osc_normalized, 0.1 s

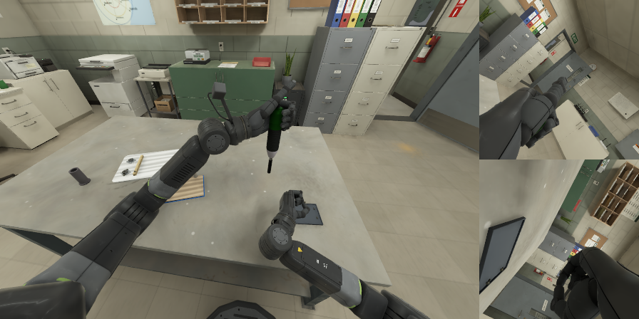R 464 -179 884, 41 -88 -21, 91 42 0, 0, tips 18 40 106, 19 53 107, 7 44 69, -10 41 61, -21 40 56. L 478 -94 1208, -21 -98 5, -97 20 -12, 0, tips 65 -95 80, 21 -39 73, 5 -38 75, -11 -35 74, -29 -44 76. Base. Head 7 38. Camera 105 11 1377, 75 10 -65, 13 -99 -1

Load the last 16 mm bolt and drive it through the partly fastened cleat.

[0.000, 0.000, 0.000, 0.000, 0.000, 0.000, 0.99, 0.000, 0.000, 0.000, 0.000, 0.000, 0.000, 0.000, 0.000, 0.000, 0.000, 0.000, 0.000, 0.000, 0.000, 0.000, 0.005, -0.037, 0.002, 0.001, -0.009, -0.005, 0.99, 0.000, 0.000, 0.000, 0.000, 0.000, 0.000, 0.000, 0.000, 0.000, 0.000, 0.000, 0.000, 0.000, 0.000, 0.000, 0.000, 0.000, 0.000, 0.000, 0.000]
